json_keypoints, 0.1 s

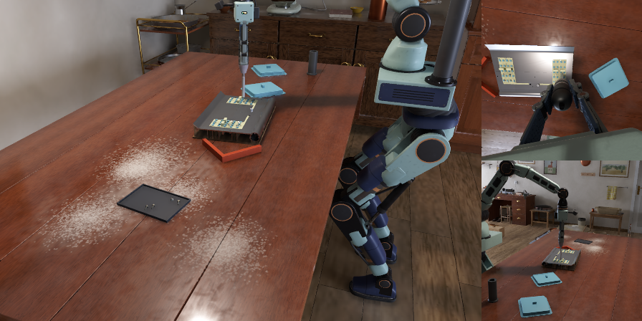R 553 132 196, 0 0 -100, 39 -92 0, 36. Base. Camera 100 1425 554, 29 -82 -49, -94 -34 0
{"arm": {"points": [552.6, 131.2, 315.8, 542.3, 157.6, 195.9, 563.9, 106.0, 195.8]}, "base": [0.0, 0.0, 0.000]}

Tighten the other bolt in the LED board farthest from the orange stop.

{"arm": {"points": [547.1, 128.3, 315.8, 543.9, 138.1, 195.9, 551.7, 119.5, 195.8]}}
